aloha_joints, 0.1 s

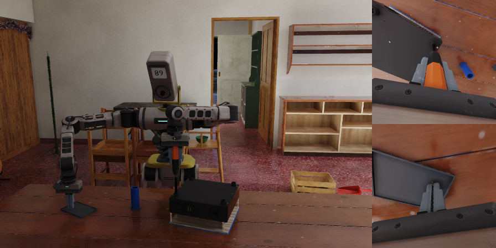R joints 86 69 -113 92 -92 64 20, 416 -411 15, 0 0 -100, 6 -100 0, 2. L joints 107 25 -93 81 -76 96 57, 494 103 274, 1 1 -100, 2 -100 -1, 27. Torso joints 376. Base. Camera 1741 262 702, -97 -9 -21, -9 100 -1
[1.860, 0.431, -1.631, 1.407, -1.329, 1.676, 1.001, 0.25, 1.498, 1.209, -1.966, 1.597, -1.614, 1.111, 0.342, 0.02, 0.376, 0.000, 0.000, 0.000]

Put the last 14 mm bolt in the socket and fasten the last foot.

[1.857, 0.416, -1.633, 1.384, -1.326, 1.681, 0.994, 0.07, 1.496, 1.207, -1.967, 1.594, -1.614, 1.108, 0.342, 0.00, 0.376, 0.000, 0.000, 0.000]
